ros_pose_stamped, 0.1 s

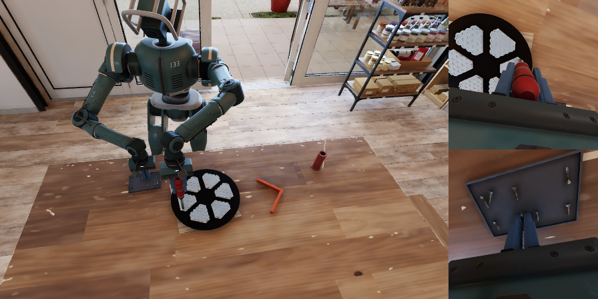R 442 -70 15, 0 0 -100, 22 -97 0, 5. L 623 133 203, 26 6 -96, 24 -97 1, 30. Base. Camera 1100 282 983, -66 1 -75, -2 100 4
right_pose: {position: {x: 0.4423, y: -0.0701, z: 0.0153}, orientation: {x: -0.994, y: -0.113, z: 0.001, w: 0.001}}
right_gripper: {position: 0.0049}
left_pose: {position: {x: 0.6226, y: 0.1333, z: 0.2027}, orientation: {x: -0.984, y: -0.120, z: -0.132, w: 0.013}}
left_gripper: {position: 0.0296}
base: {forward: 0.0000, left: 0.0000, turn_left: 0.000}

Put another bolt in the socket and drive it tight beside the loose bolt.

right_pose: {position: {x: 0.4422, y: -0.0701, z: 0.0142}, orientation: {x: -0.994, y: -0.113, z: 0.002, w: 0.001}}
right_gripper: {position: 0.0012}
left_pose: {position: {x: 0.6221, y: 0.1334, z: 0.1986}, orientation: {x: -0.984, y: -0.120, z: -0.128, w: 0.014}}
left_gripper: {position: 0.0000}
base: {forward: -0.0001, left: -0.0001, turn_left: 0.000}
